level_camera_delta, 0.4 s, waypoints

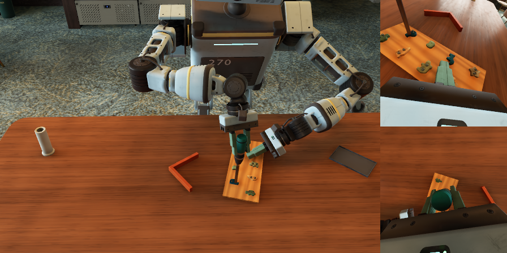R 161 716 771, 11 91 -40, -96 0 -28, 33. L 229 871 908, -85 50 -17, -19 1 98, 0. Base. Camera 893, 0 63 78, 100 0 0

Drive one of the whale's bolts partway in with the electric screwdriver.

R496485500500500500467 L502514502502500497500 B500500500
